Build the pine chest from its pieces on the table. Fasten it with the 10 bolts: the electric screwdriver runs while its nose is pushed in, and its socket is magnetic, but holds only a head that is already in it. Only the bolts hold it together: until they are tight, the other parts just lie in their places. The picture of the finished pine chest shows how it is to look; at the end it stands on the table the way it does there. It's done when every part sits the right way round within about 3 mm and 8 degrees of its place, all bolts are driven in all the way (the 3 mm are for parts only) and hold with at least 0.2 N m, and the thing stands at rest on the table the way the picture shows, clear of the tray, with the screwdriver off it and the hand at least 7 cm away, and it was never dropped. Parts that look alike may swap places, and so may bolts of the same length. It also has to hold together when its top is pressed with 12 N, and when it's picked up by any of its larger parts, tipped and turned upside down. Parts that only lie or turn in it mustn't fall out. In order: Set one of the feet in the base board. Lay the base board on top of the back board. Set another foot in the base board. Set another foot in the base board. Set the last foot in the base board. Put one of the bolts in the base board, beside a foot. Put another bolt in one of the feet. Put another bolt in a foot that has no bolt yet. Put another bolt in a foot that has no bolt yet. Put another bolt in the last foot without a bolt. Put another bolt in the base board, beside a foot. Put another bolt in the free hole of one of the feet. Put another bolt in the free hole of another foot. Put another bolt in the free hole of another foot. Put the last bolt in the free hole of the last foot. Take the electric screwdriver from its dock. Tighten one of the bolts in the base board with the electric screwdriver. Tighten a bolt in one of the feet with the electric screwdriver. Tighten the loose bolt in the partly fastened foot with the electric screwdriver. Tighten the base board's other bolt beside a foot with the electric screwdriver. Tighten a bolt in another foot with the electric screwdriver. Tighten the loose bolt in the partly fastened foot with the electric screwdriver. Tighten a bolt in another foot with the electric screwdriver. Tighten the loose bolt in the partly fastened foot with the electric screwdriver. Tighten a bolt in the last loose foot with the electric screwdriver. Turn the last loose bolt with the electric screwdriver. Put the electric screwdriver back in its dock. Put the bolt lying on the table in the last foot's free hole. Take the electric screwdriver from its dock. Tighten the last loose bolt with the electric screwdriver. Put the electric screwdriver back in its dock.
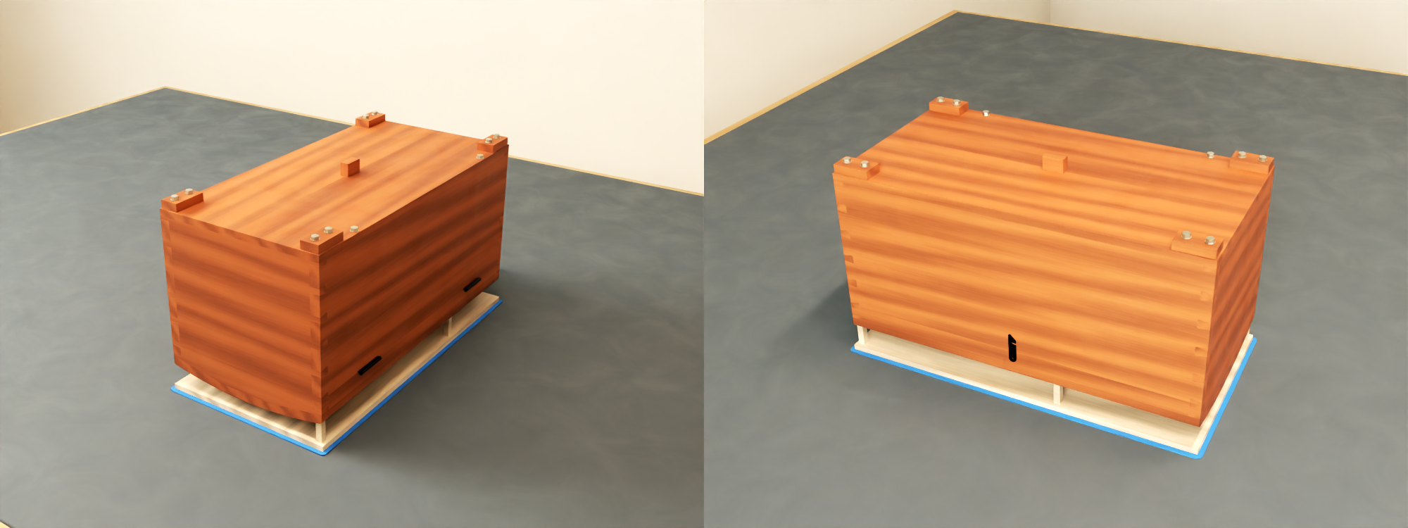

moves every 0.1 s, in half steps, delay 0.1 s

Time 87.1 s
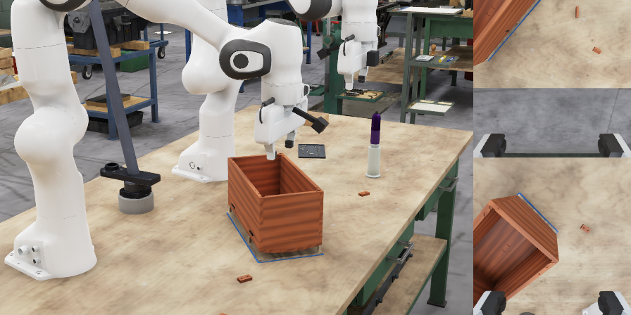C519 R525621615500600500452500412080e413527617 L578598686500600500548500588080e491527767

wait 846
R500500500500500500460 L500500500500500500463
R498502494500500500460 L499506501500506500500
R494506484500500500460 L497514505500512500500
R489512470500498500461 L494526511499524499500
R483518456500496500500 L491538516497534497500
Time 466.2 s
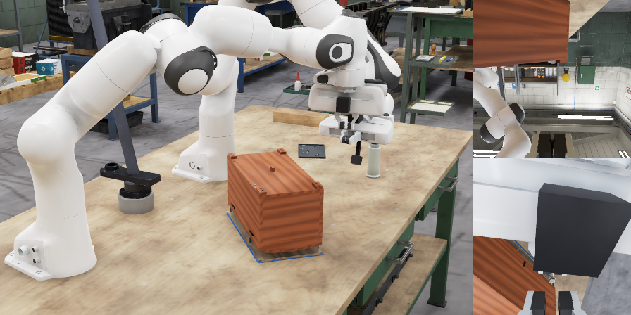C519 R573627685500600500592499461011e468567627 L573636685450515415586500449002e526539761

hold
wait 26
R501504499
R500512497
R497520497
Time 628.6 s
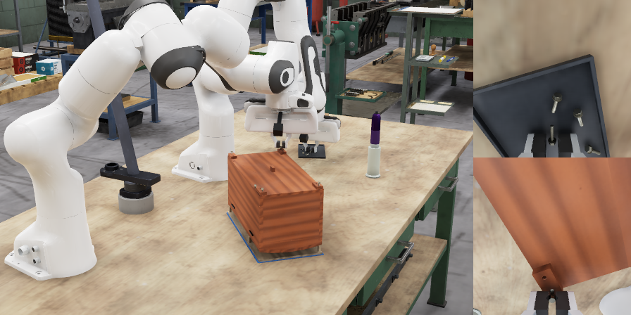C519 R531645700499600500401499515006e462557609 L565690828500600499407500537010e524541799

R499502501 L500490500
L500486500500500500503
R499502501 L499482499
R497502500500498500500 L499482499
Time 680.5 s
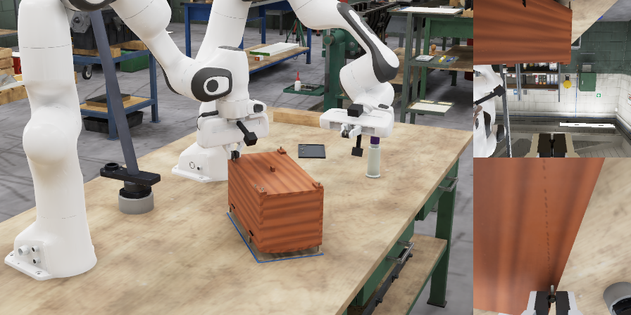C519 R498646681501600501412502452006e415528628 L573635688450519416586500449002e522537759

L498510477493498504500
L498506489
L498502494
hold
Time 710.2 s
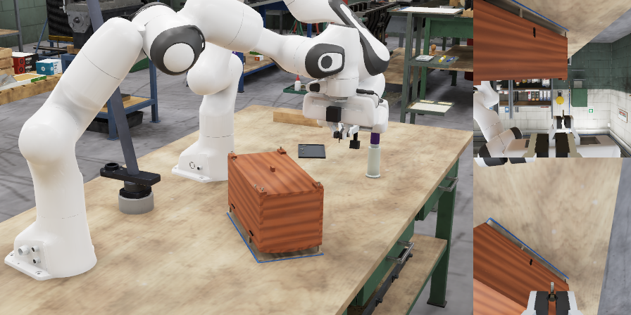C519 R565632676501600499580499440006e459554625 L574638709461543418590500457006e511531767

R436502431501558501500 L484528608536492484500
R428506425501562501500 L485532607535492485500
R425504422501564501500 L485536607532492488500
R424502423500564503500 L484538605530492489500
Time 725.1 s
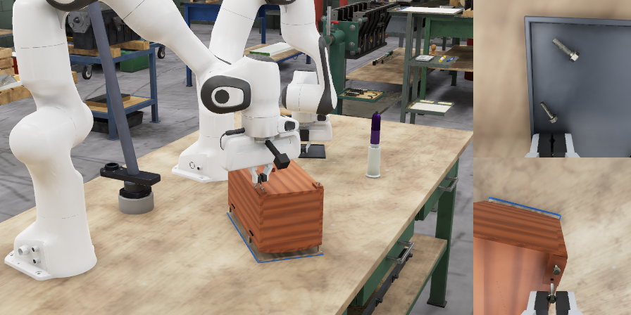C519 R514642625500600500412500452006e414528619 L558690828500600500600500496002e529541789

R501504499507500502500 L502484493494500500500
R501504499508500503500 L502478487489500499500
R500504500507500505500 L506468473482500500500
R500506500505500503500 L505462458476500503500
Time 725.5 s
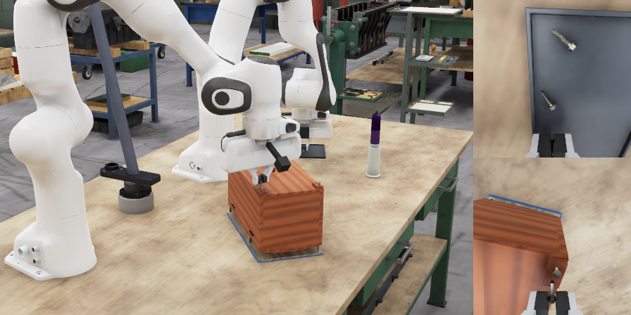C519 R514643624498600505412501452006e416528618 L559686826500600494600500496002e523537788

R500506500504500502500 L508456440472502501500
R500506500 L509452425466500501500
R500506500 L512450411464500502500
L514448402464502502500
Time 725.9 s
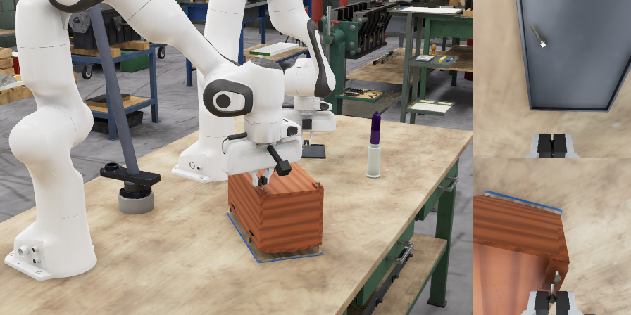C519 R514644624497600507412500452006e417528618 L560677812499596473600500496002e510531785

R500502500 L515450396466504501500
L513452395469502501500
L513454395472502501500
L513452395474504501500
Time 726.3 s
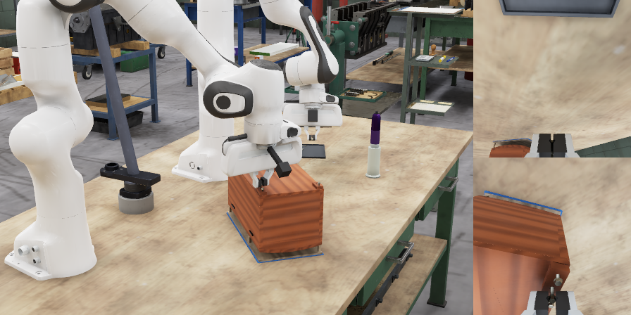C519 R514644624497600507412500452006e417528618 L563667790497588453600500494002e500528781

L515454393474506501500
L515456393474504501500
L515458390474504501500
L515458390476506503500
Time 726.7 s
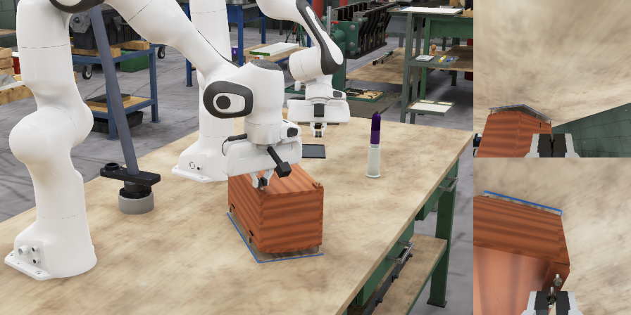C519 R514644624497600507412500452006e417528618 L566657768494579439600500491002e494527779

L513460392476506503500
L512462393474506501500
L513462392474508501500
L515464393476510503500
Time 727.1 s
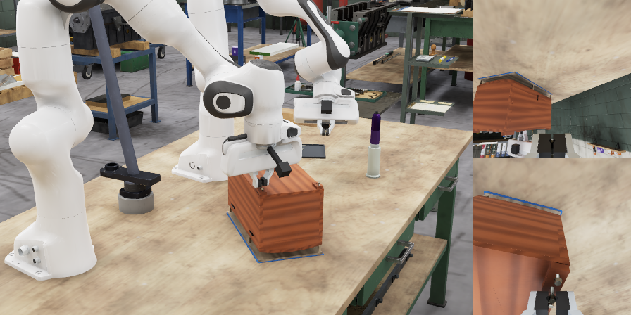C519 R514644624497600507412500452006e417528618 L568649745490567427599500487002e494526776

L515466390474510504500
L515466390474510504500
L512468390473514505500
L512472390470516505500
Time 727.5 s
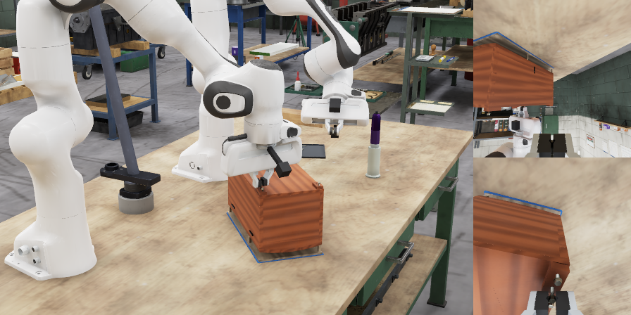C519 R514644624497600507412500452006e417528618 L571642723482554418598501479002e500528772

L511478389467520508500
L511480392468522509500
L509486401470524511500
L506492414472522511500
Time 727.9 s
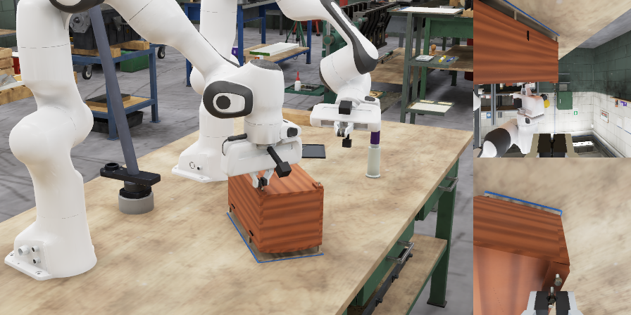C519 R514644624497600507412501452006e417528618 L573637700465534412593500463002e514532765

L503496431475520511500
L500498446481516509500
L499500463487510506500
L497502476493506504500
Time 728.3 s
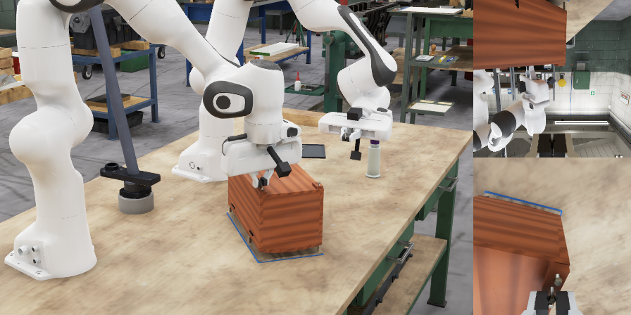C519 R514644624497600507412501452006e417528618 L573636687451518415587500450002e524538761

L498502489
L498502494499500501500
L499500499
hold
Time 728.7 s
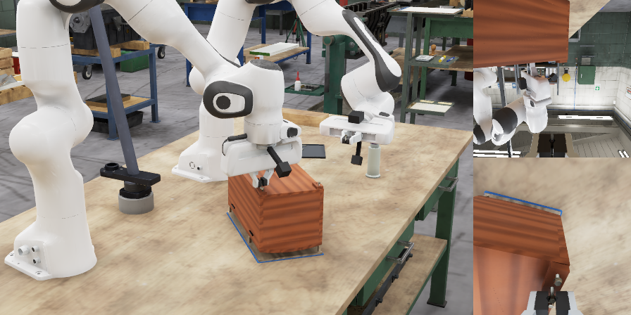C519 R514644624497600507412501452006e417528618 L573636684450515415586500449002e526539760

hold
hold
hold
hold
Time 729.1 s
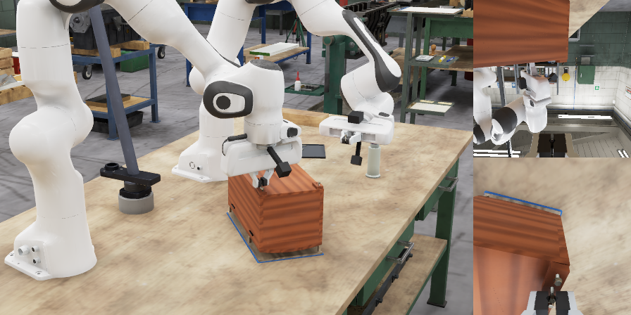C519 R514644624497600507412501452006e417528618 L573636684450515415586500449002e525539760

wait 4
R500502500
R500504500
R500506500
R500504500
R500504500
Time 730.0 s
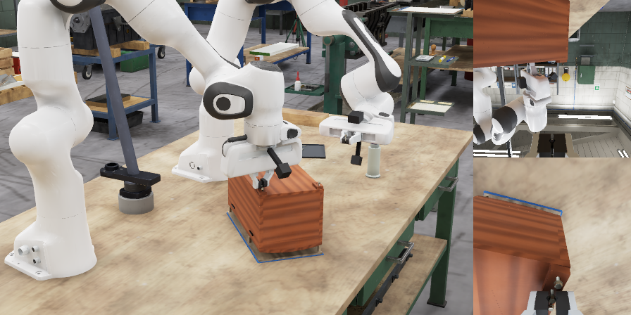C519 R514645624497600507412500452006e418528618 L573636684450515415586500449002e525539760

hold
R500504500
hold
R500502500
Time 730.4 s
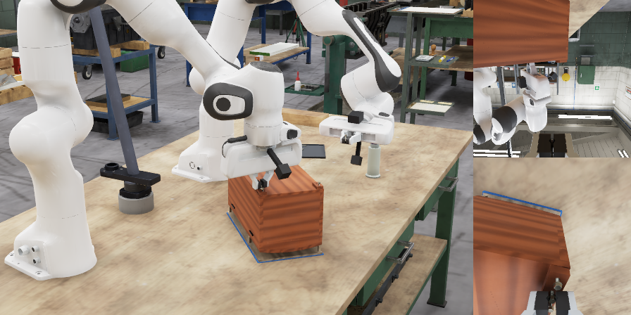C519 R514645624497600507412500452006e418528618 L573636684450515415586500449002e525539760

R499502499
hold
R500502497
R501502499
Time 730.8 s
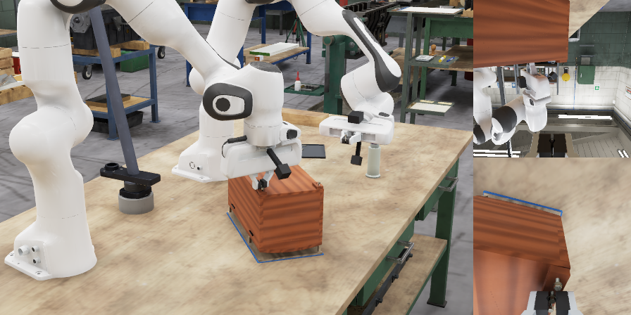C519 R514645624497600507412501452006e418528618 L573636685450515415586500449002e525539760

hold
hold
hold
hold
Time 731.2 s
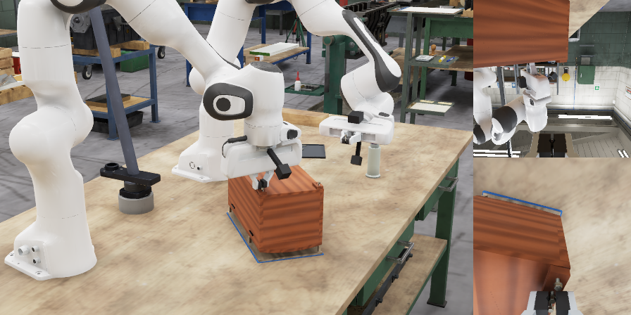C519 R514646624496600507412500452006e418528618 L573636684450515415586500449002e525539760

hold
hold
hold
hold
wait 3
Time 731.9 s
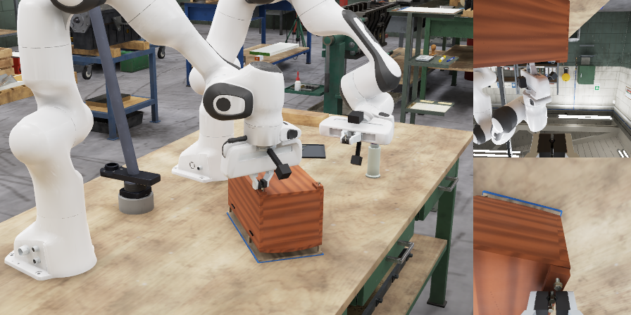C519 R514646624496600507412500452006e418528618 L573636684450515415586500449002e525539760

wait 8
R499502499500500500514
R499502499500500500505
hold
hold
hold
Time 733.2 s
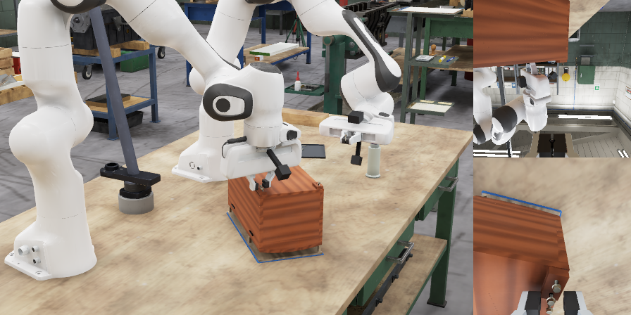C519 R514646624496600507412500452011e418528618 L573636684450515415586500449002e525539760

hold
hold
hold
hold
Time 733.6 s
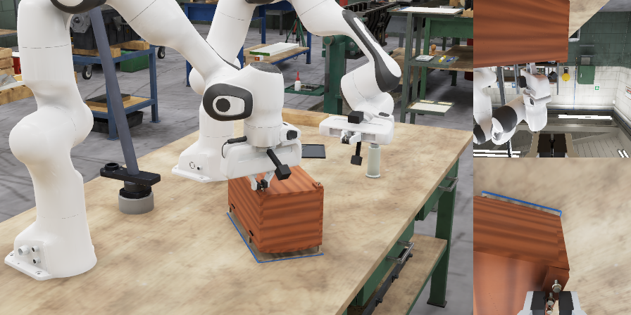C519 R514646624496600507412500452011e418528618 L573636684450515415586500449002e525539760

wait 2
R501498501
R501494501
R501490501500496500500
R501484501500492500500
